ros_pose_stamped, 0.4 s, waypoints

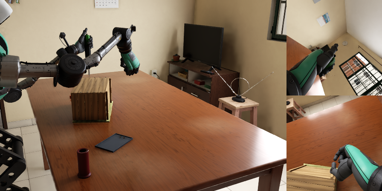R 657 70 265, -13 70 -70, 68 -45 -58, 0, tips 18 37 107, 18 58 108, 6 44 74, -10 40 66, -22 39 60. L 609 419 387, 95 -21 23, -17 -97 -15, 0, tips 66 -95 79, 21 -37 82, 5 -28 70, -11 -29 70, -29 -44 75. Base. Camera 156 -1243 582, 39 87 -30, 91 -41 0
right_pose: {position: {x: 0.6573, y: 0.0698, z: 0.2655}, orientation: {x: -0.846, y: -0.365, z: -0.085, w: 0.379}}
right_gripper: {position: 0.0000}
right_thumb: {thumb_x: 0.0177, thumb_y: 0.0366, thumb_z: 0.1067}
right_index: {index_x: 0.0184, index_y: 0.0577, index_z: 0.1077}
right_middle: {middle_x: 0.0064, middle_y: 0.0436, middle_z: 0.0740}
right_ring: {ring_x: -0.0103, ring_y: 0.0401, ring_z: 0.0664}
right_little: {little_x: -0.0217, little_y: 0.0395, little_z: 0.0597}
left_pose: {position: {x: 0.6092, y: 0.4186, z: 0.3873}, orientation: {x: 0.612, y: -0.113, z: 0.782, w: 0.022}}
left_gripper: {position: 0.0000}
left_thumb: {thumb_x: 0.0662, thumb_y: -0.0948, thumb_z: 0.0791}
left_index: {index_x: 0.0212, index_y: -0.0367, index_z: 0.0815}
left_middle: {middle_x: 0.0055, middle_y: -0.0282, middle_z: 0.0701}
left_ring: {ring_x: -0.0106, ring_y: -0.0289, ring_z: 0.0701}
left_little: {little_x: -0.0286, little_y: -0.0435, little_z: 0.0755}
base: {forward: 0.0000, left: 0.0000, turn_left: 0.000}

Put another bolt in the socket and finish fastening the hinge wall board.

right_pose: {position: {x: 0.6579, y: 0.0692, z: 0.2668}, orientation: {x: -0.846, y: -0.364, z: -0.088, w: 0.381}}
right_thumb: {thumb_x: 0.0178, thumb_y: 0.0368, thumb_z: 0.1058}
right_index: {index_x: 0.0181, index_y: 0.0571, index_z: 0.1075}
right_middle: {middle_x: 0.0058, middle_y: 0.0437, middle_z: 0.0736}
right_ring: {ring_x: -0.0103, ring_y: 0.0401, ring_z: 0.0665}
right_little: {little_x: -0.0216, little_y: 0.0395, little_z: 0.0597}
left_pose: {position: {x: 0.6064, y: 0.4220, z: 0.3853}, orientation: {x: 0.612, y: -0.117, z: 0.782, w: 0.020}}
left_thumb: {thumb_x: 0.0633, thumb_y: -0.0966, thumb_z: 0.0798}
left_index: {index_x: 0.0213, index_y: -0.0371, index_z: 0.0801}
left_middle: {middle_x: 0.0055, middle_y: -0.0308, middle_z: 0.0666}
left_ring: {ring_x: -0.0106, ring_y: -0.0304, ring_z: 0.0665}
left_little: {little_x: -0.0287, little_y: -0.0433, little_z: 0.0747}
base: {forward: 0.0000, left: 0.0001, turn_left: 0.000}
